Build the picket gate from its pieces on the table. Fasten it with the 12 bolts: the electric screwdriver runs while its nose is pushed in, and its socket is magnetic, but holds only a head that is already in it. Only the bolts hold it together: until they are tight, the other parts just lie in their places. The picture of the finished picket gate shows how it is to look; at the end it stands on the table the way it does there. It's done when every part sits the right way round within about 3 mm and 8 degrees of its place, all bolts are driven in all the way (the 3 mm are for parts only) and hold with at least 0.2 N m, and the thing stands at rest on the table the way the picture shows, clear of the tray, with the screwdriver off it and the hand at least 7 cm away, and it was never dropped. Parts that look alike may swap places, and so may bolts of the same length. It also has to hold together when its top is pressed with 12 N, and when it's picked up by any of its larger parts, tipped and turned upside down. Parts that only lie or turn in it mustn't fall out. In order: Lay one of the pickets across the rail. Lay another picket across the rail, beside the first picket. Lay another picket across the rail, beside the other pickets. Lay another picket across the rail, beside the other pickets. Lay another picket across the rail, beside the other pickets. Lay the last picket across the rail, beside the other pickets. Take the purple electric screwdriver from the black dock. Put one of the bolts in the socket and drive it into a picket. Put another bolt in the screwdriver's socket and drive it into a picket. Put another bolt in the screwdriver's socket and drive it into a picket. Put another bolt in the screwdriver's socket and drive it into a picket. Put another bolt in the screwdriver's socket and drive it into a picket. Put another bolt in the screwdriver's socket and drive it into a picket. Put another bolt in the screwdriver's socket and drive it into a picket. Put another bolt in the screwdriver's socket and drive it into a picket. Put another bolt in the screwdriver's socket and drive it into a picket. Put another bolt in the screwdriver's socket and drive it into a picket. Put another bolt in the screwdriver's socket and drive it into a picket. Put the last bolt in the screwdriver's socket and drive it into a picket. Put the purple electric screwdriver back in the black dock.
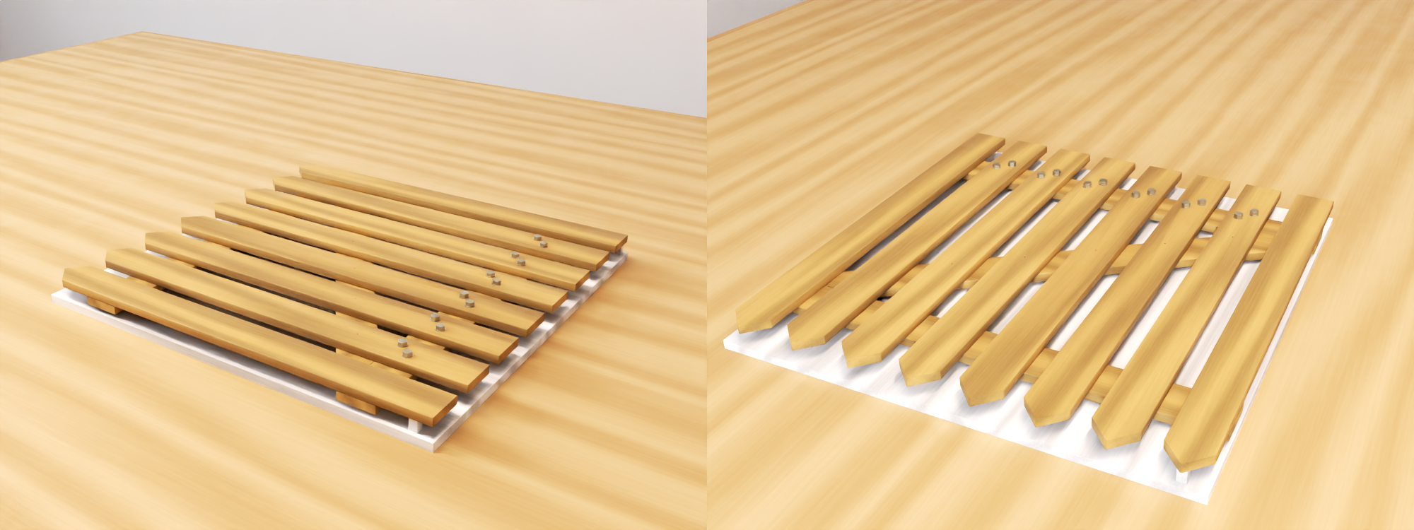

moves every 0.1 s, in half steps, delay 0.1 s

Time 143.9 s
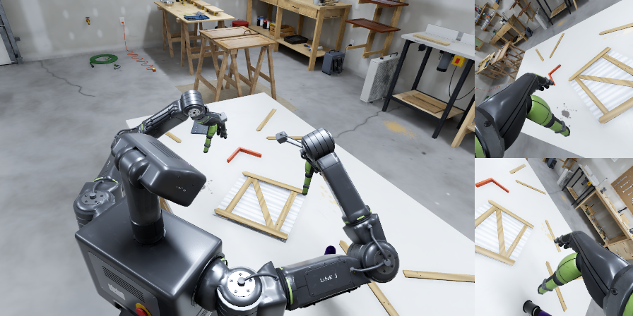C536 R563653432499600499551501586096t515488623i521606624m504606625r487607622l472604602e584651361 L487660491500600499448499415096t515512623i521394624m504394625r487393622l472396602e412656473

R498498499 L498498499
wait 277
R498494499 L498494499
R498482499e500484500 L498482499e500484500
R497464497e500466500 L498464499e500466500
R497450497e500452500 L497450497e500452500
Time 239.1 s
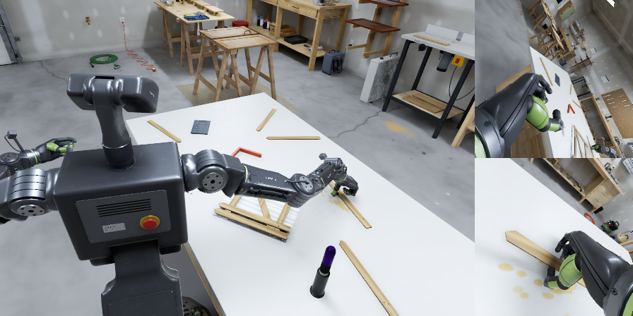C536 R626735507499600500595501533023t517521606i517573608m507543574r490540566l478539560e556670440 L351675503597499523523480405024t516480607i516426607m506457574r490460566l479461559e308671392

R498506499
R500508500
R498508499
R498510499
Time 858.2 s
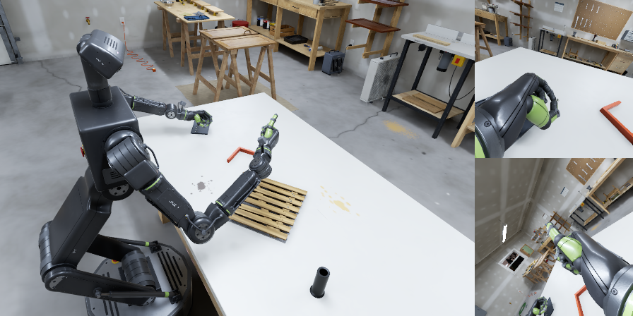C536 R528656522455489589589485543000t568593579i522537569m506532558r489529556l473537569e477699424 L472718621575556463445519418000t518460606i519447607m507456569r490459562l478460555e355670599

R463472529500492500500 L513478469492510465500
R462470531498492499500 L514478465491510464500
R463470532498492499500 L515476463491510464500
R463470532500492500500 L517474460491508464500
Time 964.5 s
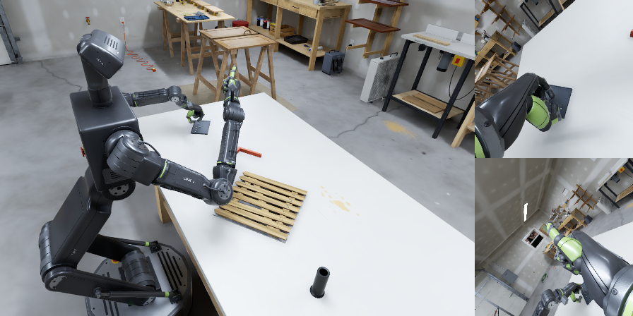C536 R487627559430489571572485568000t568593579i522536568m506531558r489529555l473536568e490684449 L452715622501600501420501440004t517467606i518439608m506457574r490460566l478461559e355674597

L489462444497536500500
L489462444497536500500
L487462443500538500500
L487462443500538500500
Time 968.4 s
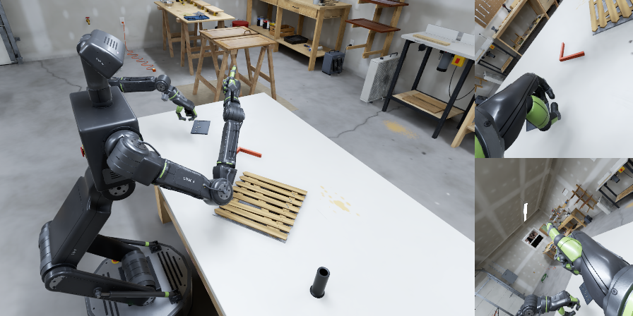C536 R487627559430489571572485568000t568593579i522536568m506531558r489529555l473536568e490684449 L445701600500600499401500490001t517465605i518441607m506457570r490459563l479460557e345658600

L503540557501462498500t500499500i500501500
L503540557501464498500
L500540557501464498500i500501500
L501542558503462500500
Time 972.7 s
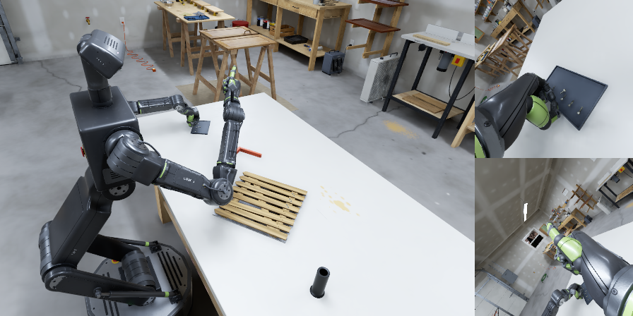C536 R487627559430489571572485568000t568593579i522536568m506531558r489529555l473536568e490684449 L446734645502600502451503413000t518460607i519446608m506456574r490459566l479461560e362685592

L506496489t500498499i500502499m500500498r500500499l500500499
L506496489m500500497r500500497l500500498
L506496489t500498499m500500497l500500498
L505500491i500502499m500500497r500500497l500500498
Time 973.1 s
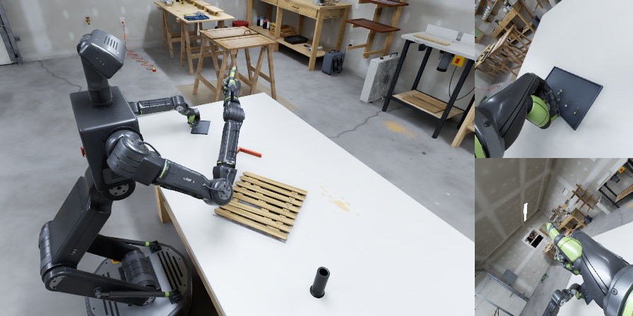C536 R487627559430489571572485568000t568593579i522536568m506531558r489529555l473536568e490684449 L448734643502600502451503413000t517459607i519447608m506456572r490459564l479461558e363685592

L502504494l500499498
L500506497500498500500
L498506499
hold
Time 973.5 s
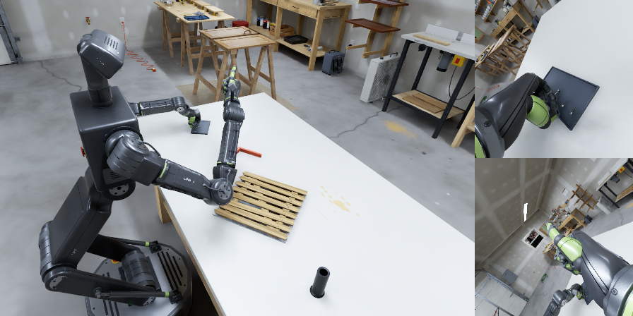C536 R487627559430489571572485568000t568593579i522536568m506531558r489529555l473536568e490684449 L449735642502600502451503413000t517459606i519448607m507456570r490459562l479460556e363686591

L500496497
L498496496
hold
hold
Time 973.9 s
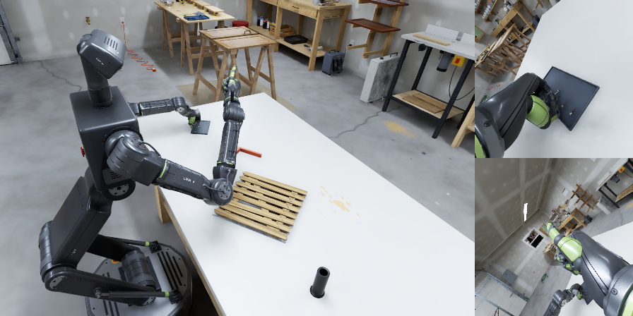C536 R487627559430489571572485568000t568593579i522536568m506531558r489529555l473536568e490684449 L449735642502600502451503413000t517459606i519448607m507456570r490459562l479460556e363686591

hold
hold
hold
hold
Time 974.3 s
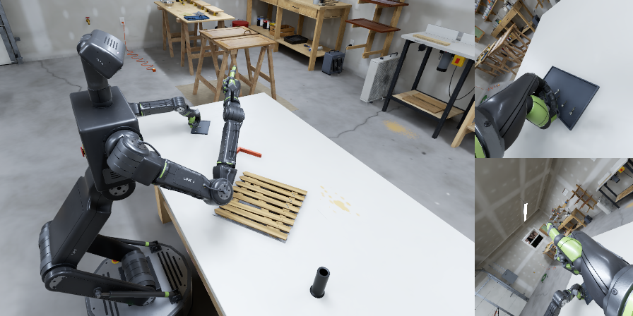C536 R487627559430489571572485568000t568593579i522536568m506531558r489529555l473536568e490684449 L448735642502600502451503413000t517459606i519448607m507456570r490459562l479460556e363686591

L500498497
L503500497
L505500494
L509500492
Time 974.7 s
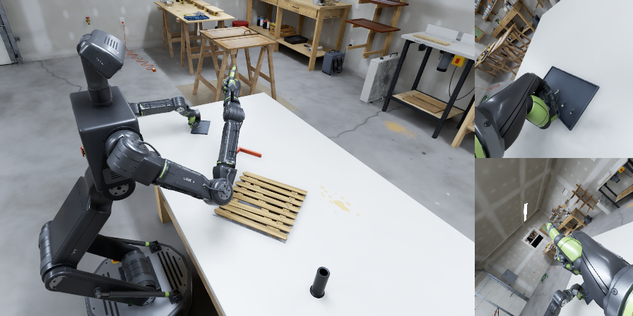C536 R487627559430489571572485568000t568593579i522536568m506531558r489529555l473536568e490684449 L449735642502600502451503413000t517459606i519448607m507456570r490459562l479460556e363686591

L513500490
L515498489
L516498487
L515496489
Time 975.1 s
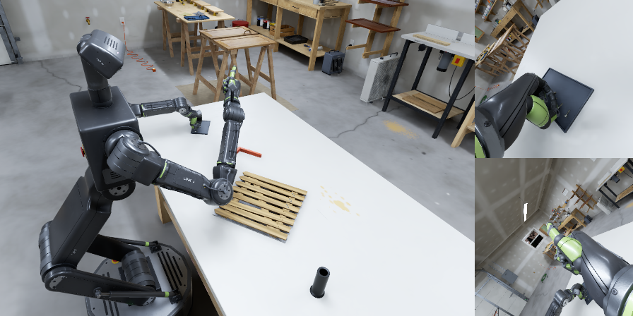C536 R487627559430489571572485568000t568593579i522536568m506531558r489529555l473536568e490684449 L451736641502600502451503413000t517459606i519448608m507456570r490459562l479460556e366687591

L515496489
L515494489
L513490490
L508486491500502500500
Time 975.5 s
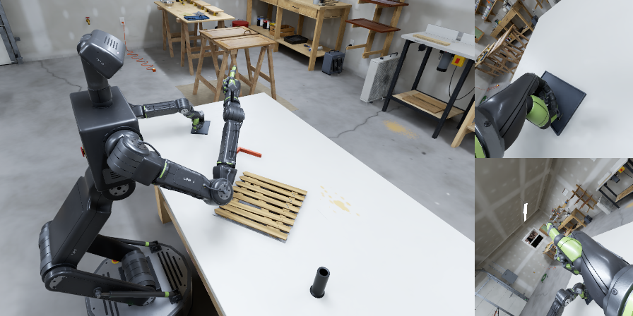C536 R487627559430489571572485568000t568593579i522536568m506531558r489529555l473536568e490684449 L455736639502600502451503413000t517459606i519448608m507456570r490459562l479460556e369688590

L501476486500508500500t500501500i500498500m500500501r500500501l500501501
L496468476500514500500t500505500i499494500m500500502r500500502l500501503
L491462464500522500500t500507501i499492500r500500504
L488458454500530500500t500506500m500500502r500500502
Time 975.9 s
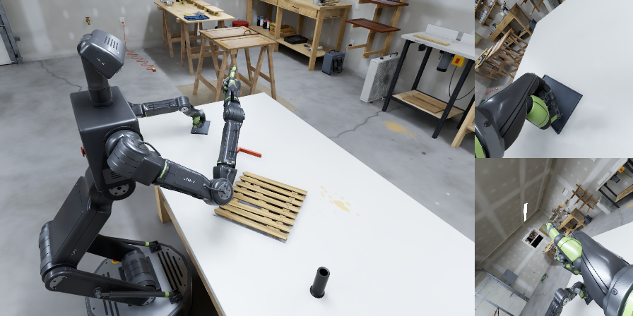C536 R487627559430489571572485568000t568593579i522536568m506531558r489529555l473536568e490684449 L455731635502600502445503417000t517462606i519444608m507456571r490460563l478461558e365686592

L486454447499534502500m500500502r500500502l500500501
L486456445499536502500
L486456445499538502500m500500502
L486454445499538502500
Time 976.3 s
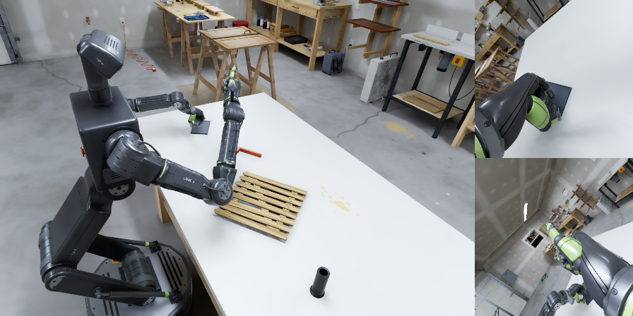C536 R487627559430489571572485568000t568593579i522536568m506531558r489529555l473536568e490684449 L453722624501600502426502433004t517467606i518439608m507456573r490460566l478461559e357679595

L486454445499538502500
L486456445497536500500
L486454445497536500500
L486452445499536502500
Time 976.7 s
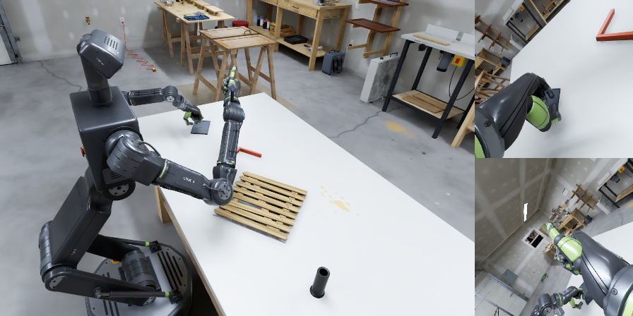C536 R487627559430489571572485568000t568593579i522536568m506531558r489529555l473536568e490684449 L450714614501600501412501453004t517467606i518439608m507456574r490460566l478461559e352673597

L488456446499538502500
L488456446499538502500
L488456446499536502500
L486456447499536502500
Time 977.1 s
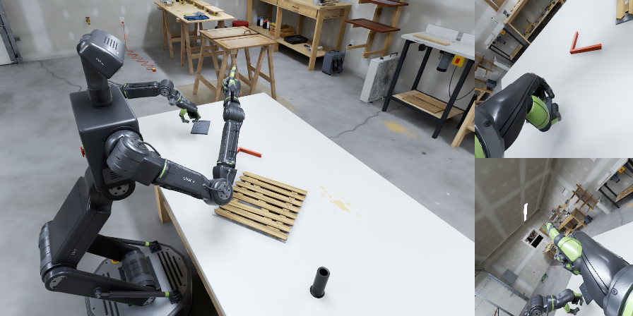C536 R487627559430489571572485568000t568593579i522536568m506531558r489529555l473536568e490684449 L447703601500600500402500483004t517467606i518439608m507456574r490460566l478461559e347663600

L486456447497536500500
L488460451498532499500
L492470465500522500500
L495482478499514502500
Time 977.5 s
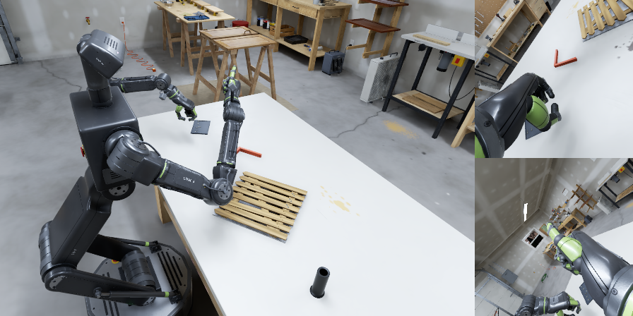C536 R487627559430489571572485568000t568593579i522536568m506531558r489529555l473536568e490684449 L445696591500600500400500505004t517467606i518439608m507456574r490460566l478461559e346659600

L497490487
hold
hold
hold
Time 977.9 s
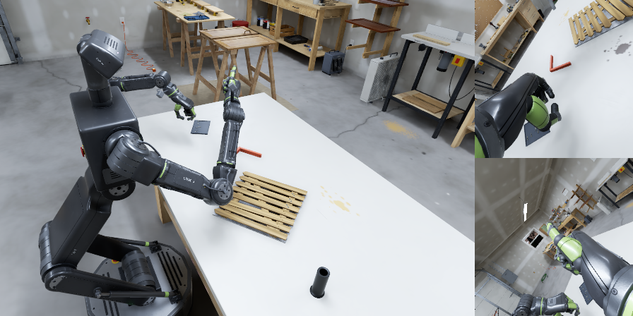C536 R487627559430489571572485568000t568593579i522536568m506531558r489529555l473536568e490684449 L445694589499600499401499511004t517467606i518439608m507456574r490460566l478461559e347659601

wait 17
L497500500t500499500
L498506509501494498500t500498499i500502499m500500498r500500499l501500499
L499512520501486498500m500500497r500500497l501500498
L501524534500476500500m500500497
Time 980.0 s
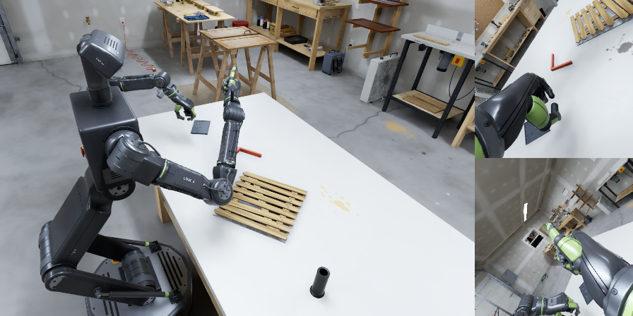C536 R487627559430489571572485568000t568593579i522536568m506531558r489529555l473536568e490684449 L445695591500600499400500507002t517465606i518440607m507456573r490460565l479461558e346658600

L500532547500468500500m500500497r500500497l500499498
L501538552501464498500
L503540557501462498500
L503540557501462498500
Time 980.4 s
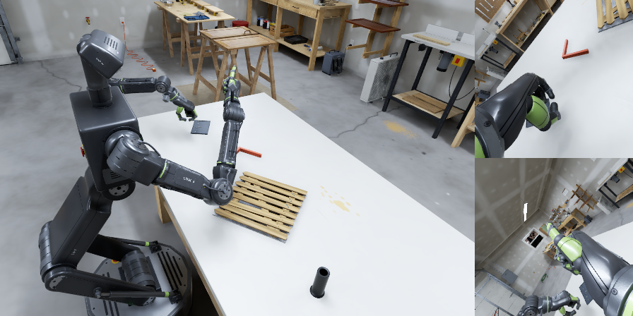C536 R487627559430489571572485568000t568593579i522536568m506531558r489529555l473536568e490684449 L445702601500600499401500485001t517465605i518441607m507456570r490460562l479460556e345659600

L501540558503460500500
L500540557503460500500i500501500l500500499
L500540557501462498500
L501538555501462498500t500499500
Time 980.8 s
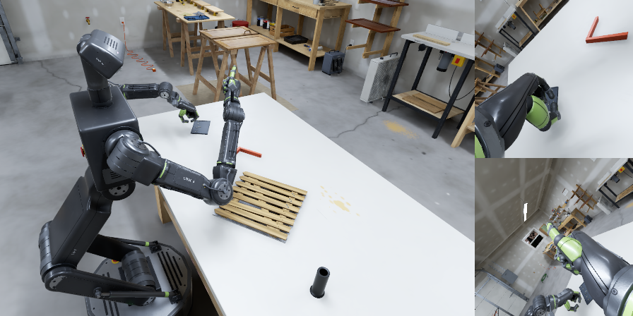C536 R487627559430489571572485568000t568593579i522536568m506531558r489529555l473536568e490684449 L445713616501600499411501454001t517465605i518442607m507456570r490460562l479460556e347667598

L503538557503462500500r500499500
L503538557503462500500
L503538557501462498500
L500538557503462500500
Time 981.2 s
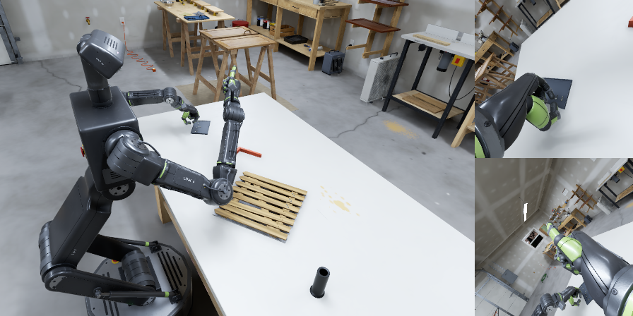C536 R487627559430489571572485568000t568593579i522536568m506531558r489529555l473536568e490684449 L446721627501600500426501433000t517464605i518442607m507456570r490459562l479460556e350674596

L501540555503462500500
L501538552501462498500
L502532548501466498500
L502524535503476500500
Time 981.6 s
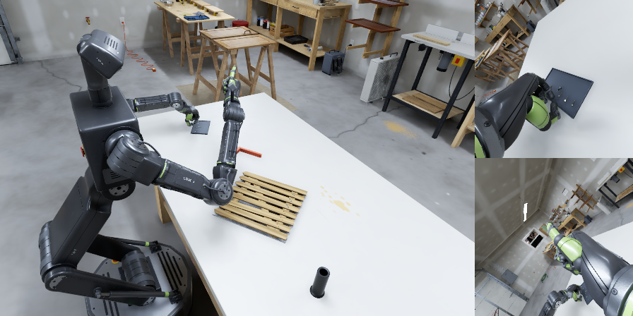C536 R487627559430489571572485568000t568593579i522536568m506531558r489529555l473536568e490684449 L446730640502600501447502415000t517464605i518442607m507456570r490459562l479460555e358682593

L501516521503486500500
L499508507503492500500
L499502502
L498500499
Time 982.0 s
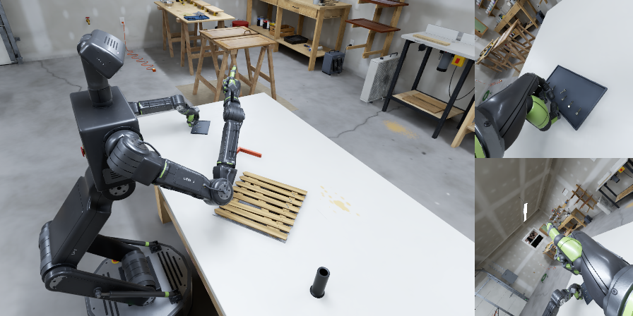C536 R487627559430489571572485568000t568593579i522536568m506531558r489529555l473536568e490684449 L446733644502600502456503410000t517464605i518442607m507456570r490459562l479460555e363686592

L500500497
L500500497
L500500497
hold
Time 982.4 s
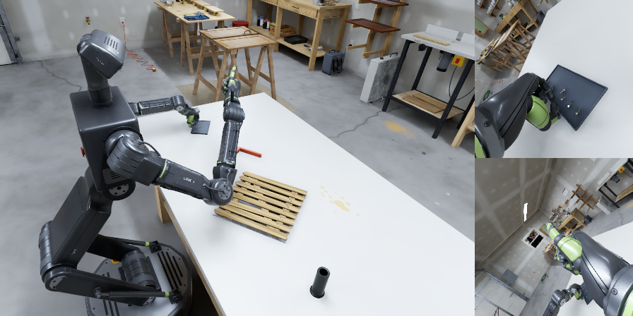C536 R487627559430489571572485568000t568593579i522536568m506531558r489529555l473536568e490684449 L446734644502600502456503410000t517464605i518442607m507456570r490459562l479460555e363686592

hold
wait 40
L497496497500502500500t500501501i500499501m499501504r500502503l501502503
L498496496500508500500
L497496495500514500500
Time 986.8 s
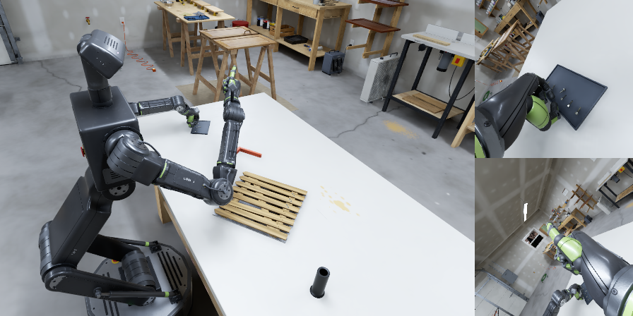C536 R487627559430489571572485568000t568593579i522536568m506531558r489529555l473536568e490684449 L446734644502600502455503411000t517464606i518441608m506457572r491460564l479461557e362686592

L495494493500522500500m500499502r500500502l500500501
L493494489498530499500l500499501
R497496497 L492494488498534499500r499499501
L493494489498536499500
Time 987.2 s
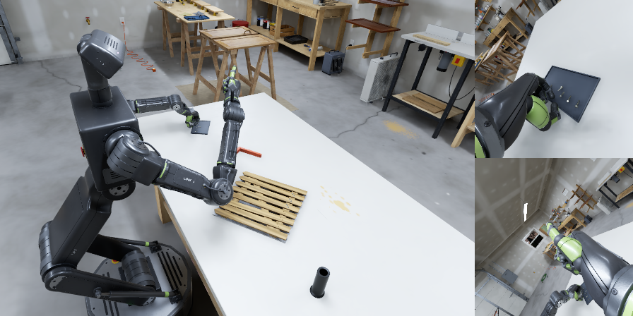C536 R487627559430489571572485568000t568593579i522536568m506531558r489529555l473536568e490684449 L445734642502600501439502421001t517465606i518441608m506457574r491461566l479461559e359683593

L493494489500538500500
R498498499 L493494486500538500500
L493494486498538499500
L492496488498536499500
